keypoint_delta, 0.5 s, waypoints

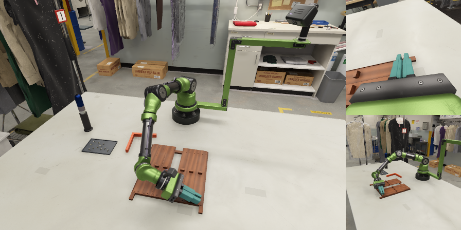R 74 656 426, 87 41 -26, -29 -1 -96, 6. Camera 691, -1 56 83, 100 2 0

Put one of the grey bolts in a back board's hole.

R499501501497501494501501505
